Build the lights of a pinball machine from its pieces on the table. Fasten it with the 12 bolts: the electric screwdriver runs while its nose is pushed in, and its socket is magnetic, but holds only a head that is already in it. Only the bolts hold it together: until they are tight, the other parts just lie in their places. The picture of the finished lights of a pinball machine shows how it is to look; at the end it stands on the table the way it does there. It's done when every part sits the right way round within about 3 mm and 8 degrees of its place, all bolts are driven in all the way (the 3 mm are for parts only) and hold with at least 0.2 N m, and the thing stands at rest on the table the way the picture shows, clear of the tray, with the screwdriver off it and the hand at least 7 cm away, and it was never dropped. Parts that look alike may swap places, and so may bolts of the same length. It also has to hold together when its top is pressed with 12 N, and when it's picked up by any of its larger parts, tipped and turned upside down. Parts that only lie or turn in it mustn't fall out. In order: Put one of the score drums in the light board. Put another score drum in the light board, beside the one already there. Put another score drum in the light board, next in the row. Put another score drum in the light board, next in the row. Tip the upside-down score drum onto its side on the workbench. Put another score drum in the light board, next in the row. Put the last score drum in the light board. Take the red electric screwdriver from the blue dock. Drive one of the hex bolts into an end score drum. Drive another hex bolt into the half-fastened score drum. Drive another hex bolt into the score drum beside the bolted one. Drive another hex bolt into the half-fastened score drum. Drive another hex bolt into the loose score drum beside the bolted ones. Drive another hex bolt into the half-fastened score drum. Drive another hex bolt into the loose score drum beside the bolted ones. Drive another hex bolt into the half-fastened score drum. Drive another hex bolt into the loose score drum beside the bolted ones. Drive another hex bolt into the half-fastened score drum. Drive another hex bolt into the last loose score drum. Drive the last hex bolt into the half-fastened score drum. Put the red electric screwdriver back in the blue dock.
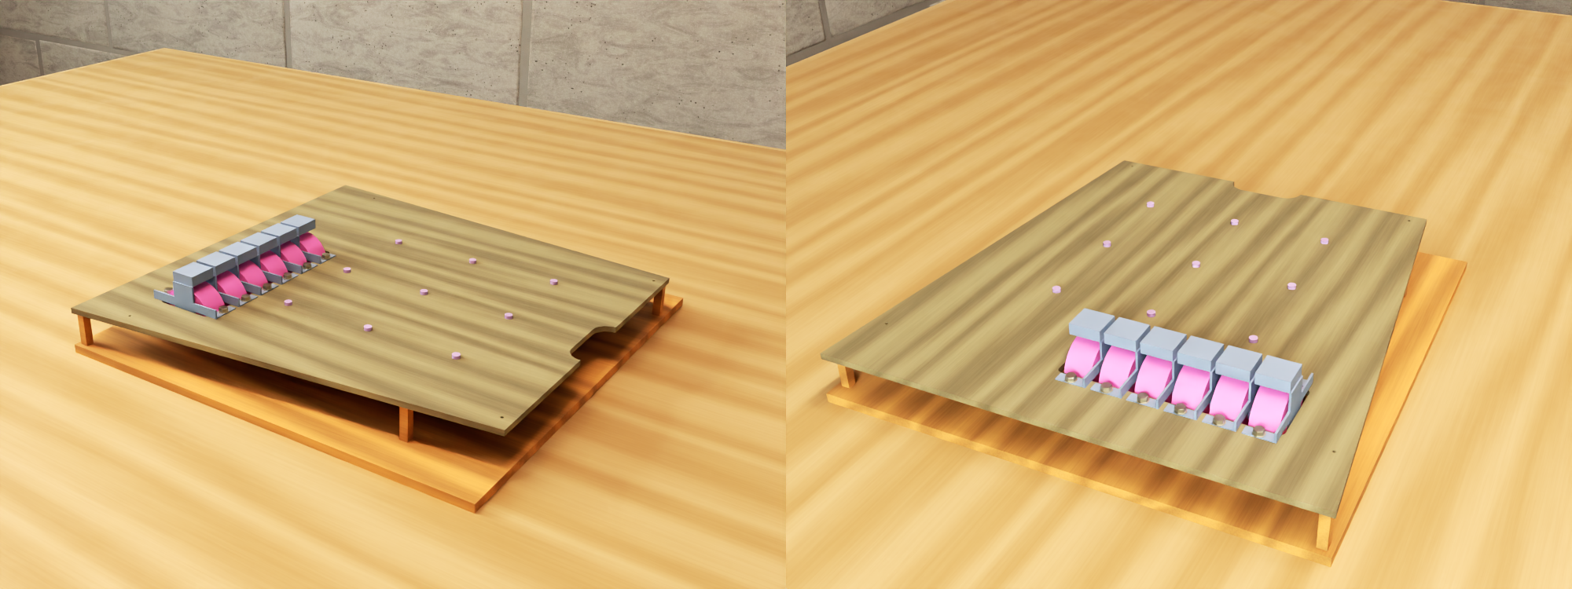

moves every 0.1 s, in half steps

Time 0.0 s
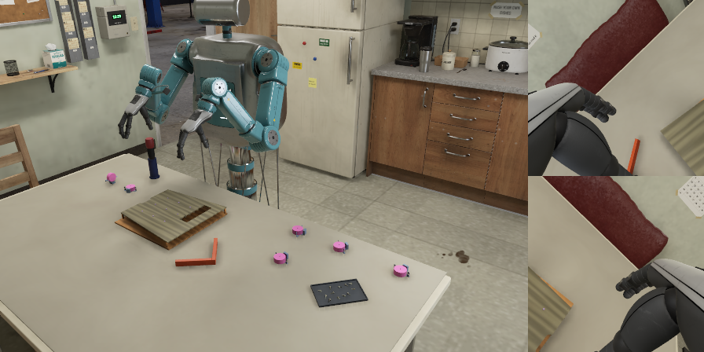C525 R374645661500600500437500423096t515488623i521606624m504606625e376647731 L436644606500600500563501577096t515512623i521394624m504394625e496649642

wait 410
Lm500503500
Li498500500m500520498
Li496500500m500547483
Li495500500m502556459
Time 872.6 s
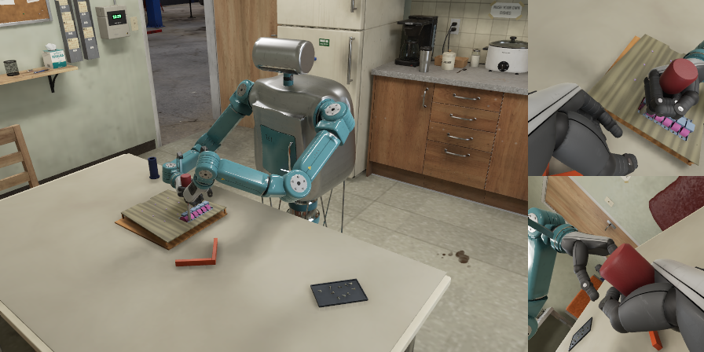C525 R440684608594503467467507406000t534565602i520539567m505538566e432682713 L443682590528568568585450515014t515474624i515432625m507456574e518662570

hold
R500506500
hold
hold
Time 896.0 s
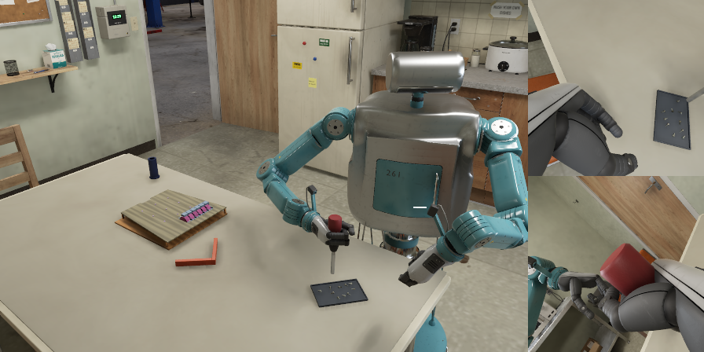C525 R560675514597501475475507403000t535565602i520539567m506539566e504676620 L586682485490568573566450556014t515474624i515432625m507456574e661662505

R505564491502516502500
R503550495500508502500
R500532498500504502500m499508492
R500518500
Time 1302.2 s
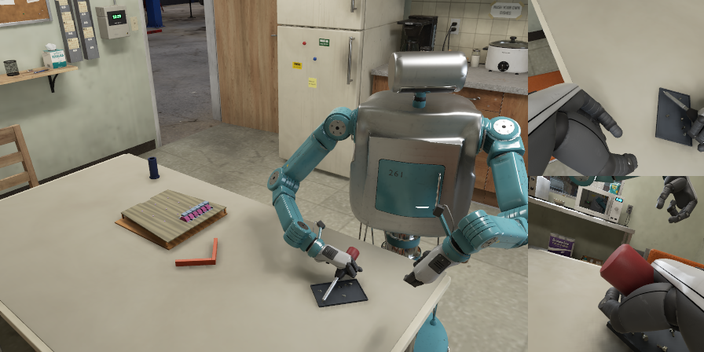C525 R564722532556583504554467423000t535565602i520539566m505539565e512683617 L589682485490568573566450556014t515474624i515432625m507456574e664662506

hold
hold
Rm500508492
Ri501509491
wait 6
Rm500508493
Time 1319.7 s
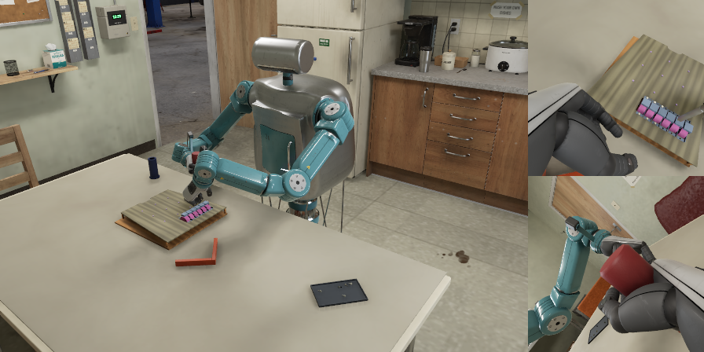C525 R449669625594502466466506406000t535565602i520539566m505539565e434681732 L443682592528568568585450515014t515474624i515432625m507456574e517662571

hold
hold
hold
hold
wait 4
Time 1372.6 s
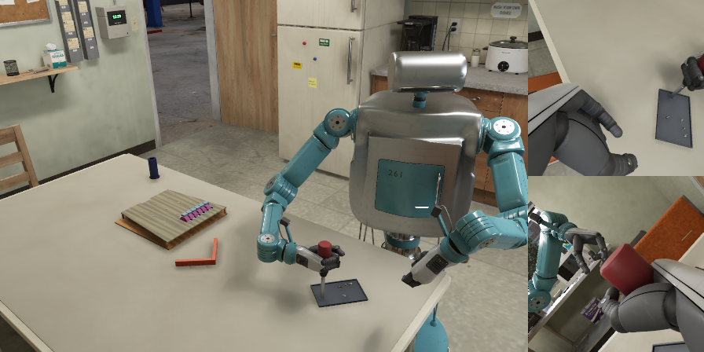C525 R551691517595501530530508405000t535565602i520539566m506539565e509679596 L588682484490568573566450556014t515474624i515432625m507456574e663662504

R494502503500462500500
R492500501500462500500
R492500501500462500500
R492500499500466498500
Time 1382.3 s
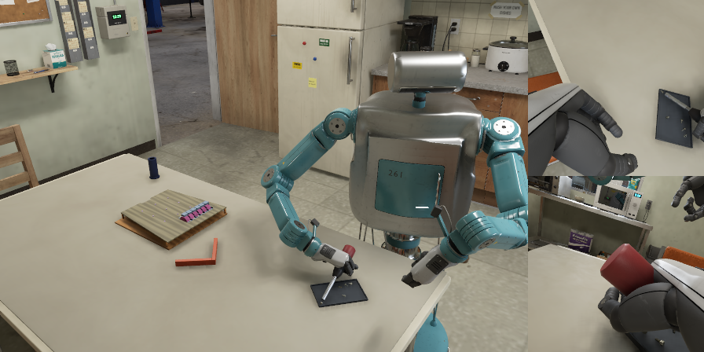C525 R561722535551585514564473428000t535565602i521539566m506539565e506679613 L588682484490568573566450556014t515474624i515432625m507456574e663662504

hold
R498500500
Ri501509491
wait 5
Ri501509491
hold
Rm499508492
hold
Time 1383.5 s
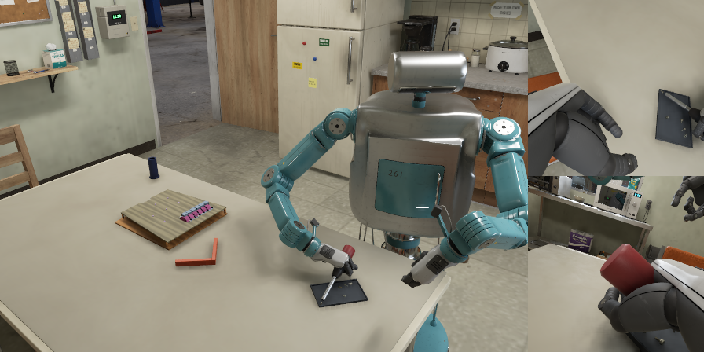C525 R561722535551585514564473428000t535565602i520539566m505539565e506679613 L588682484490568573566450556014t515474624i515432625m507456574e663662504

hold
hold
hold
hold
hold
Rm501508492
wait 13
Rm499507491
hold
hold
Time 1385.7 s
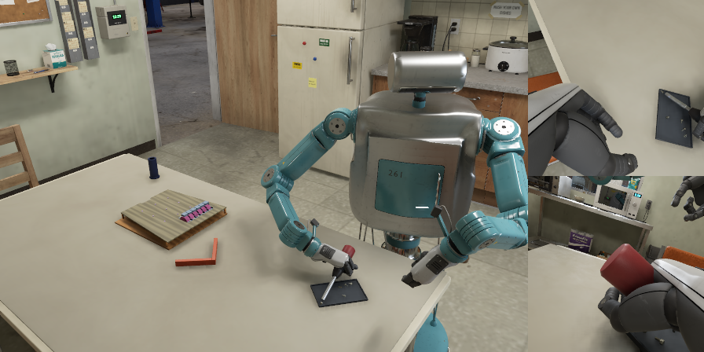C525 R561722535551585514564473428000t535565602i520539566m505539565e506679613 L588682484490568573566450556014t515474624i515432625m507456574e663662504

Rm500508492
Ri501509492
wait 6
Rm501508492
hold
hold
hold
Rm500508493
hold
hold
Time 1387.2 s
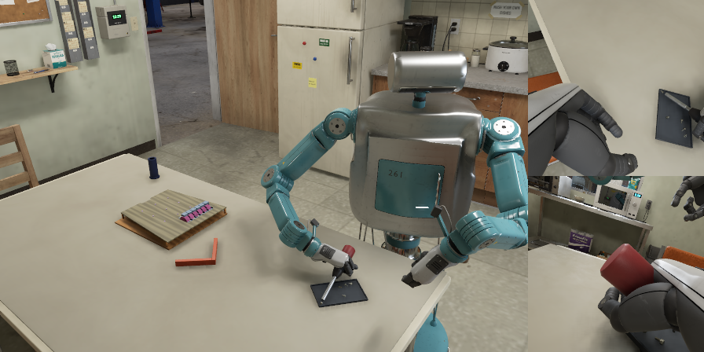C525 R561722535551585514564473428000t535565602i520539566m506539565e506679613 L588682484490568573566450556014t515474624i515432625m507456574e663662504

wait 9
Rm499508492
hold
hold
hold
hold
R498500500498498500500t499501499
R496504501498496500500m501508492
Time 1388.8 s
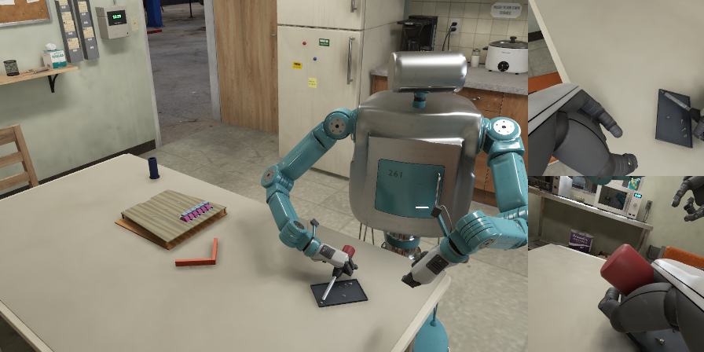C525 R560722536551585514565473429000t535565602i520539566m505539565e506679613 L588682484490568573566450556014t515474624i515432625m507456574e663662504

R494506501500496500500
R492506503500494500500
R494504503
hold
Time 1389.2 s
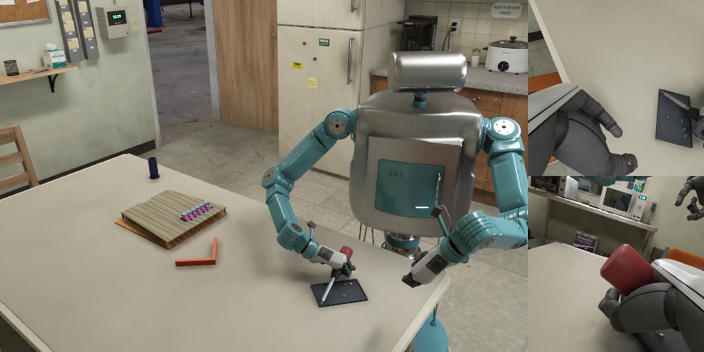C525 R559724536551585515567472431000t534565602i520539566m506539565e507679612 L588682484490568573566450556014t515474624i515432625m507456574e663662504

hold
hold
hold
hold
Ri502508491
hold
hold
hold
hold
hold
Ri501509491
hold
hold
Rm499508492
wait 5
Rm501508492
hold
hold
hold
R500500498
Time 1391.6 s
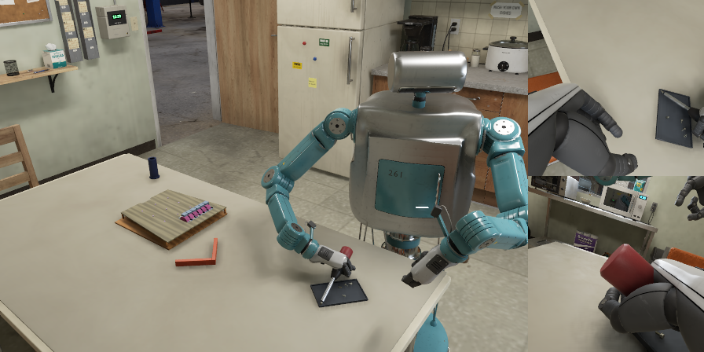C525 R559724536551585515567472431000t535565602i520539566m506539565e507679612 L588682484490568573566450556014t515474624i515432625m507456574e663662504

R497500494
R497500494i501509491
R497498494
R497498494
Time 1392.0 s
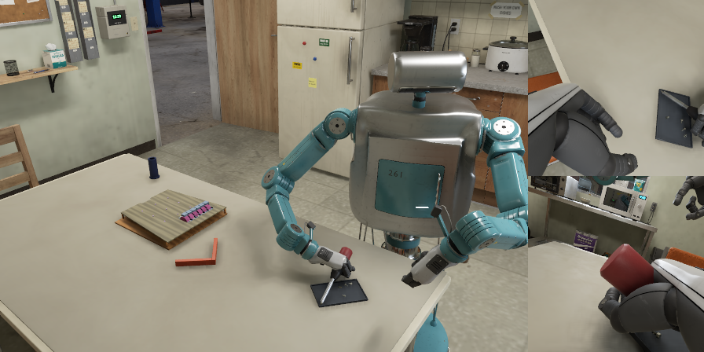C525 R559724535551585515567472431000t534565602i520539566m506539565e507679612 L588682484490568573566450556014t515474624i515432625m507456574e663662504

hold
R497498496
R497498496
hold
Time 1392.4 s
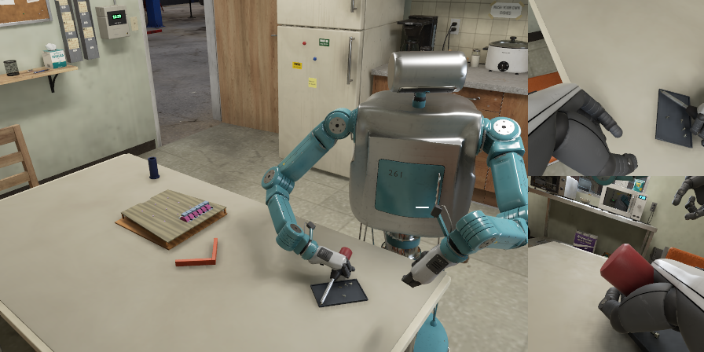C525 R558724535551585515567472431000t534565602i520539566m506539565e507679611 L588681484490568573566450556014t515474624i515432625m507456574e663662504

R497498496
R497496496
Rm499508492
R497496496
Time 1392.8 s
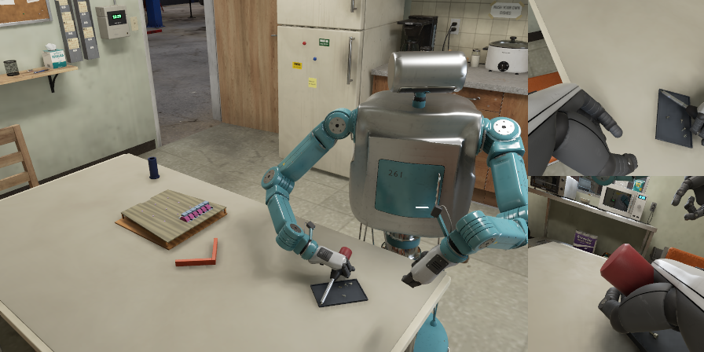C525 R558723534551585515567472431000t534565602i520539566m505539565e507679611 L588682484490568573566450556014t515474624i515432625m507456574e663662504

hold
Rm500508492
R500500500
hold
R500502498i501509492
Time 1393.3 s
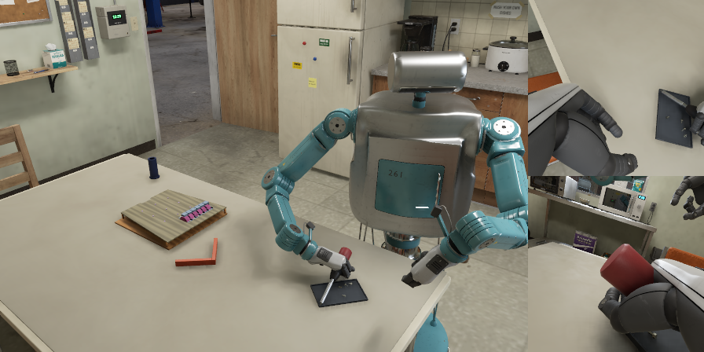C525 R558723534551585515567472431000t534565602i520539566m505539565e507679611 L588682484490568573566450556014t515474624i515432625m507456574e663662504

hold
hold
R498500500
Rm501508492
hold
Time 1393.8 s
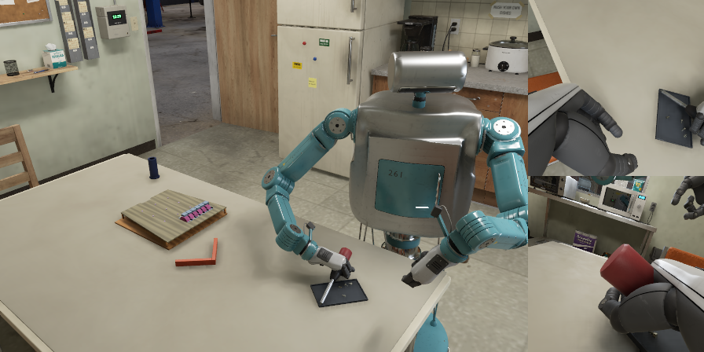C525 R558724534551585515567472431000t534565602i520539566m505539565e507679611 L588682484490568573566450556014t515474624i515432625m507456574e663662504

hold
hold
hold
hold
Rm500508492
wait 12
Rm499508492
hold
Ri502508491
hold
hold
hold
Rm501508492
hold
hold
hold
hold
hold
hold
Ri501509492
Rm500508493
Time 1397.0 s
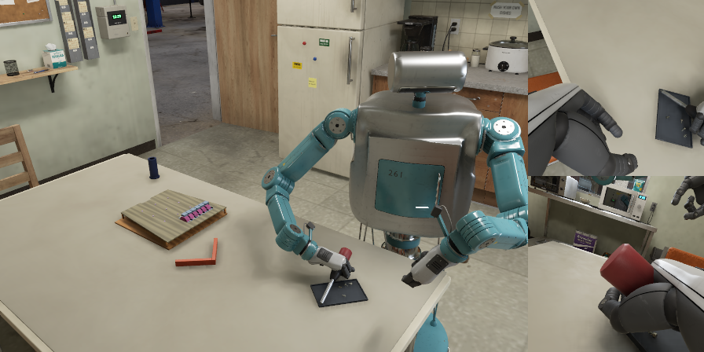C525 R558724534551585515567472431000t535565602i520539566m506539565e507679611 L588682484490568573566450556014t515474624i515432625m507456574e663662504

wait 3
Ri501509491
hold
R500496500
R503486504
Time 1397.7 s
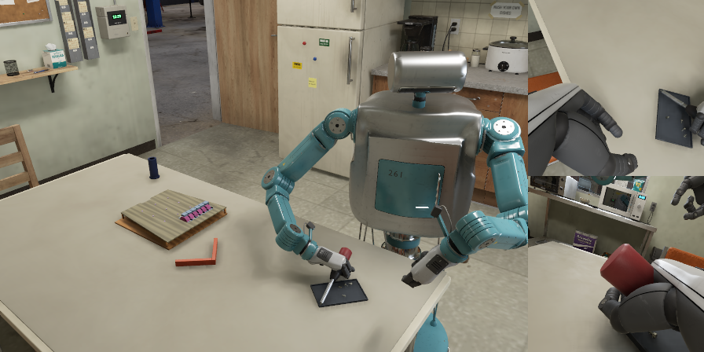C525 R558723534551585515567472431000t534565602i520539566m506539565e507679611 L588682484490568573566450556014t515474624i515432625m507456574e663662504

R509474507504500497500
R519458503509504490500m499508492
R528446497515508483500
R529442491521512478500
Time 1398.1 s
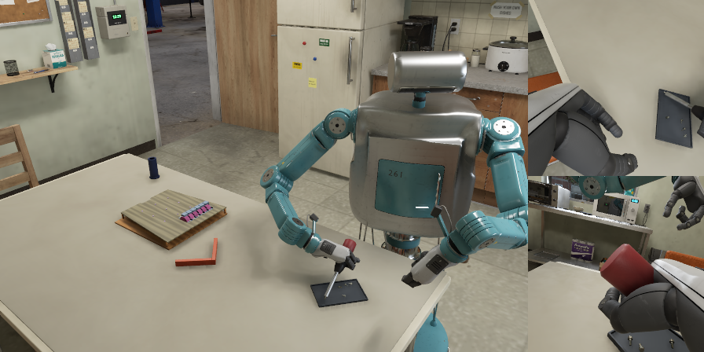C525 R563714534559579520562473426000t534565602i520539566m505539565e506678611 L588682484490568573566450556014t515474624i515432625m507456574e663662504

R526440487522512476500
R526438485524512476500e496498487
R526438483524512476500
R525442482524514476500m501508492
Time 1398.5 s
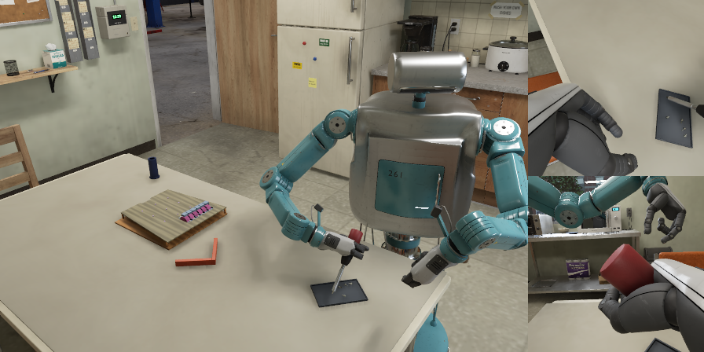C525 R569700531574562527550477416000t534565602i520539566m505539565e505678608 L588682484490568573566450556014t515474624i515432625m507456574e663662504

R523442480522514476500
R519444479522512476500
R514444477522512476500
R514446475524514476500
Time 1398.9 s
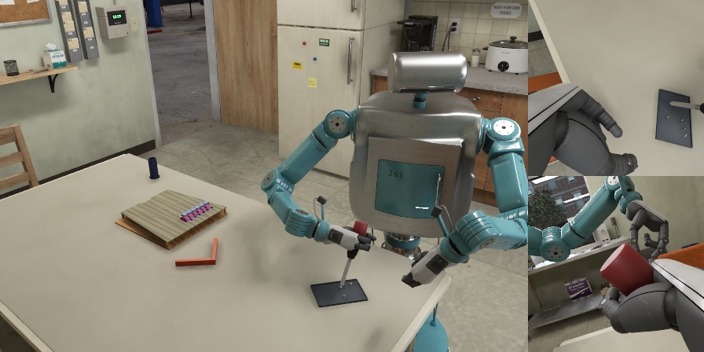C525 R573687527586542528538484409000t534565602i520539566m506539565e506679605 L588682484490568573566450556014t515474624i515432625m507456574e663662504

R512448476524514476500
R510452474522514476500
R508454474522512476500
R508456474522512476500
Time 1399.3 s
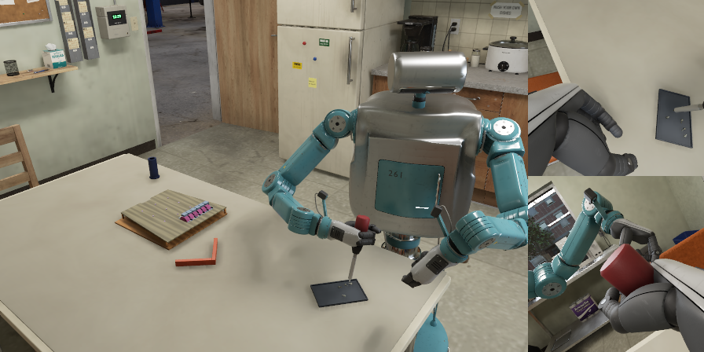C525 R576676521595520525527495404000t534565602i520539566m506539565e507679602 L588682484490568573566450556014t515474624i515432625m507456574e663662504

R506460475522514476500e501498492
R504464475522514476500
R502470477519510481500
R502482486510506490500
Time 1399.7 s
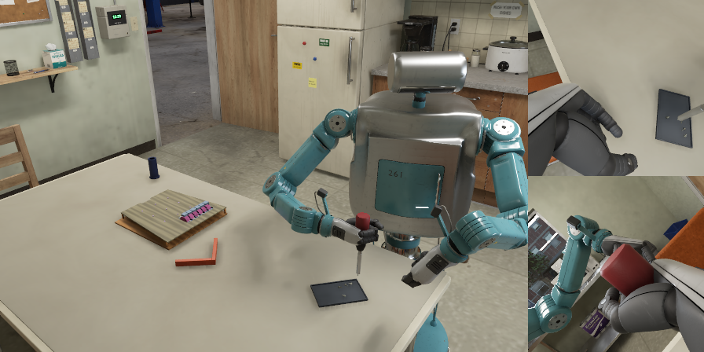C525 R577669516598501519519506402000t534565602i520539566m506539565e508679600 L588682484490568573566450556014t515474624i515432625m507456574e663662504

R501494494
hold
hold
Rm500507491
hold
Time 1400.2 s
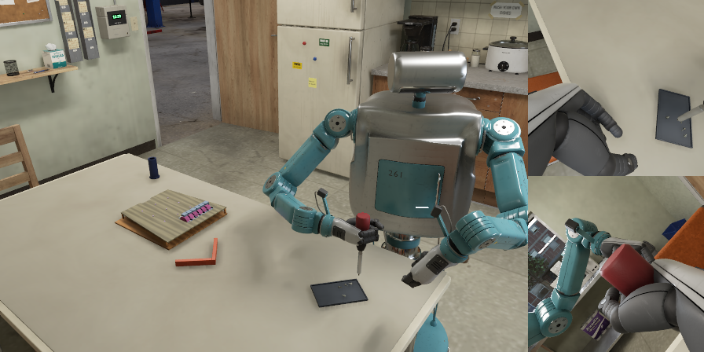C525 R577669515598501518518506402000t534565602i520539566m506539565e508680600 L588682484490568573566450556014t515474624i515432625m507456574e663662504

hold
hold
hold
R500498500m500508492
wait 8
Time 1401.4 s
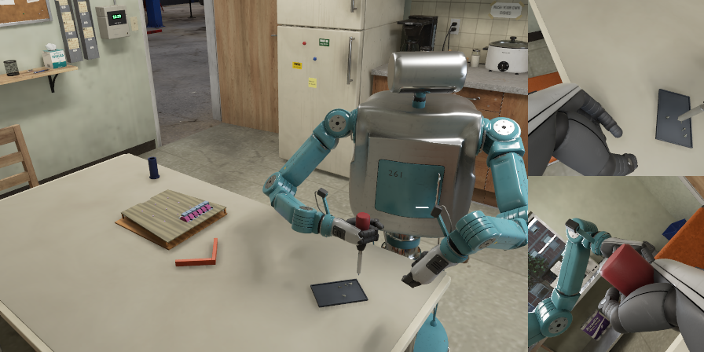C525 R577668515598501518518506402000t534565602i520539566m505539565e508680600 L588682484490568573566450556014t515474624i515432625m507456574e663662504

Rm500508493
hold
hold
hold
B500499499
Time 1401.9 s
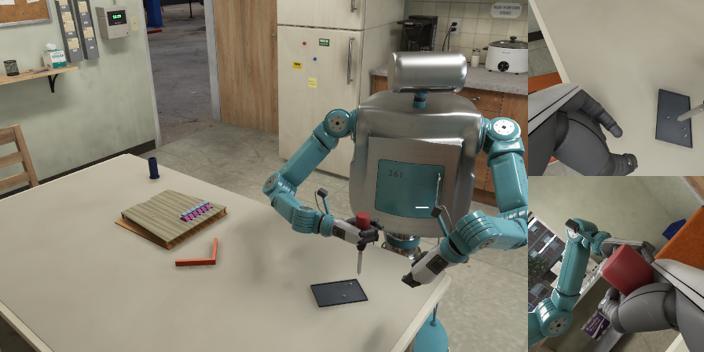C525 R577668515598501518518506402000t534565602i520539566m505539565e508680600 L588682484490568573566450556014t515474624i515432625m507456574e663662504

B498492495
Ri501509492 B495481489
B492469481
B490458474
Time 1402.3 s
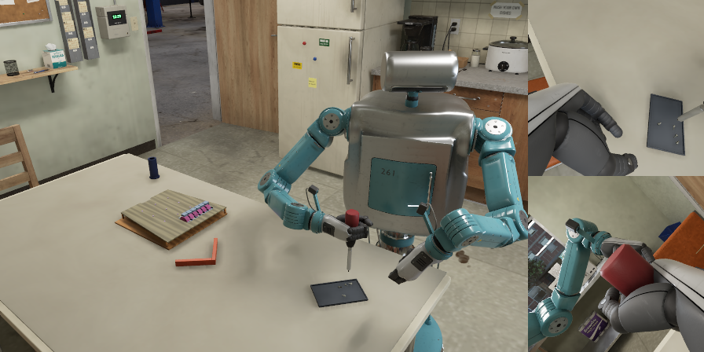C525 R568668521599501515515506401000t534565602i520539566m505539565e501680608 L578682490492568573568450553014t515474624i515432625m507456574e653662507

B488449469
B486443466
Rm500508492 B485441464
B485441464
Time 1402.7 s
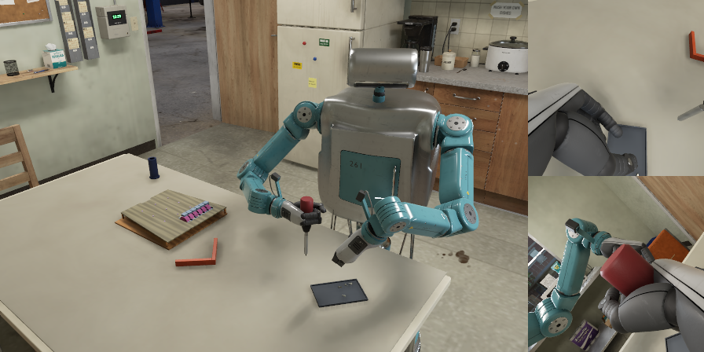C525 R538668542600501505505506400000t534565602i520539566m505539565e481679635 L545682509500568574573450546014t515474624i515432625m507456574e621662519

B485444466
B487449469
B489457474
B492468480
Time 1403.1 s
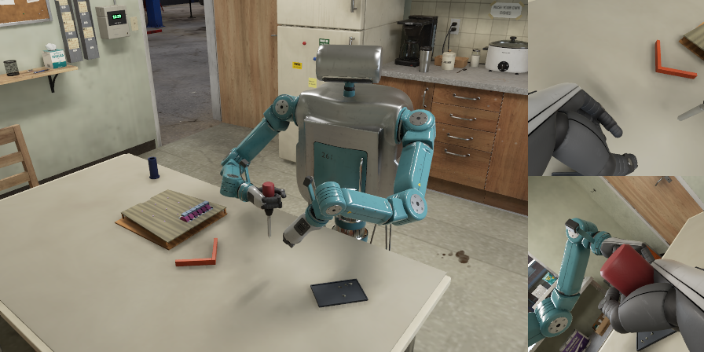C525 R512668564600501495495506400000t534565602i520539566m505539565e465679662 L516681531508568573577450539014t515474624i515432625m507456574e593662533

B495480487
B498491494
B500493495
B501484490
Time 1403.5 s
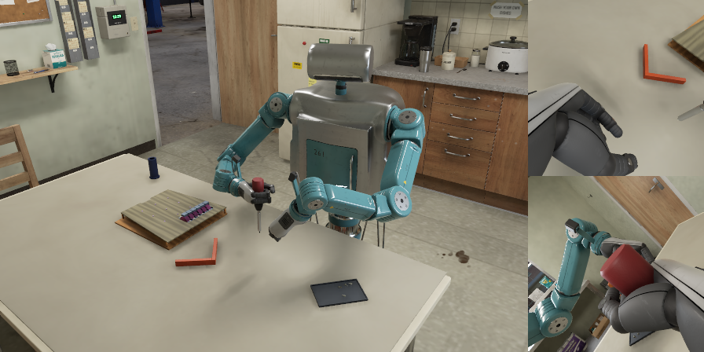C525 R506668570600501492492506401000t534565602i520539566m505539565e461680670 L509682537509568573578450537014t515474624i515432625m507456574e586662537

B501470483
B501457475
B501448469
B501442466
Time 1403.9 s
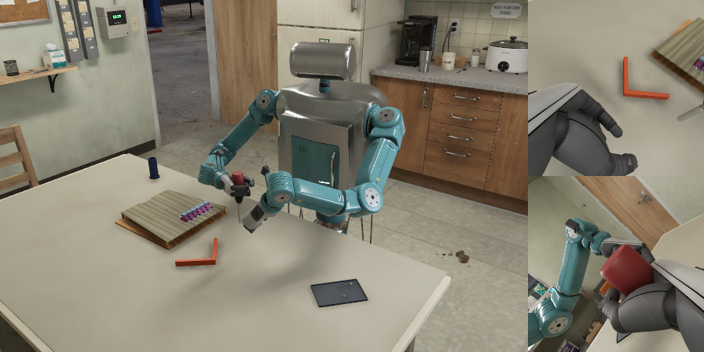C525 R486668585599501485485506401000t534565602i520539566m505539565e449680687 L487682552514568572581450531014t515474624i515432625m507456574e564662546

B501439464
B500438464
B500441465
B500447468
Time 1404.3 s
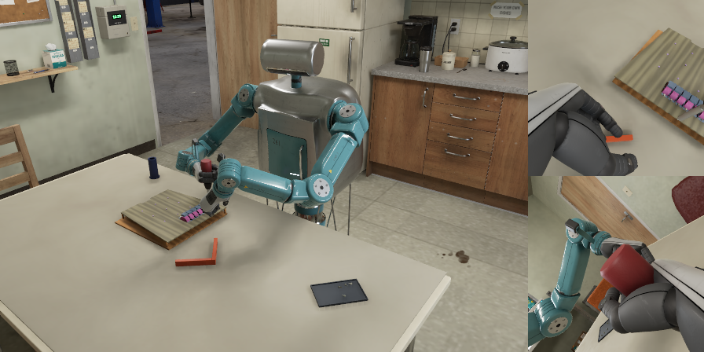C525 R457668611597501474474506404000t534565602i520539566m505539565e432679716 L454682578523568570584450522014t515474624i515432625m507456574e530662564

B501455473
B501465479
B501477486
B500490494
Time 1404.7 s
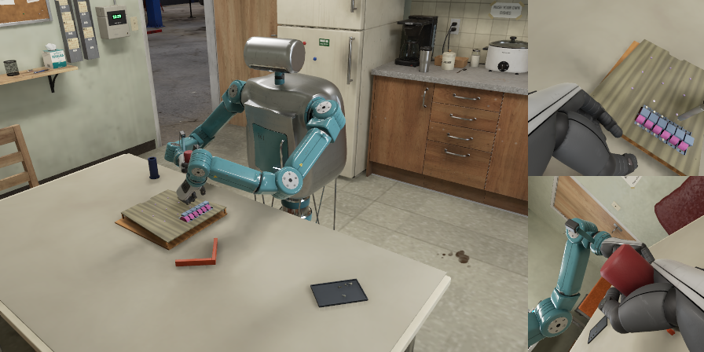C525 R441669628595500468468506406000t534565602i520539566m505539565e423679735 L436682595527568568585449516014t515474624i515432625m507456574e511662576

Ri502508491
hold
hold
hold
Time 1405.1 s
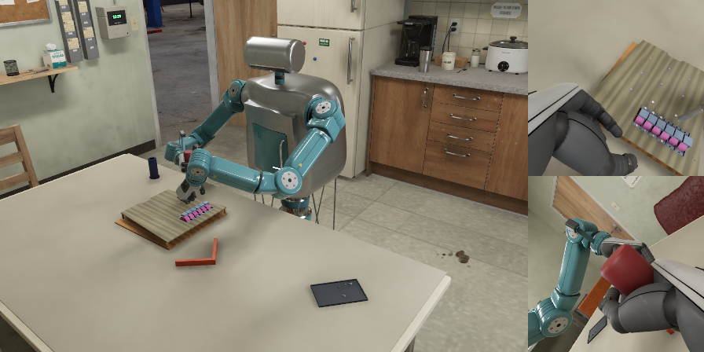C525 R442668628595501468468506406000t534565602i521539566m505539565e423680735 L436682595527568568585450516014t515474624i515432625m507456574e511662576

Ri501509491
hold
hold
hold
hold
